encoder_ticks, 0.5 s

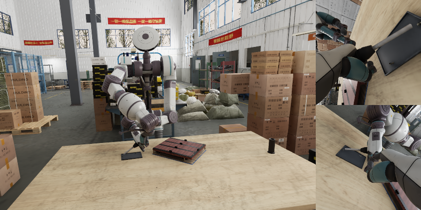R joints 87 14 -114 53 -59 93 35, 675 -88 99, 0 0 -100, -100 0 0, 0, tips 44 95 117, 40 136 149, 8 50 80. L joints 27 -1 -57 90 -33 -112 44, 507 -69 37, -13 55 -83, -97 -23 1, 0, tips 48 -77 128, 30 -50 81, 8 -50 81. Torso joints 568. Base. Camera 1887 -155 630, -97 13 -19, 14 99 -3
3033,2202,748,2656,1373,3101,2443,0,44,95,117,40,136,149,8,50,80,2351,2034,1402,3075,1668,776,2554,0,48,-77,128,30,-50,81,8,-50,81,568,0,0,2048

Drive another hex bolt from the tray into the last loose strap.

3034,2202,748,2656,1373,3101,2444,0,44,95,117,40,136,149,8,50,80,2359,2033,1389,3061,1682,778,2574,0,46,-80,126,30,-57,72,8,-57,73,568,0,0,2048
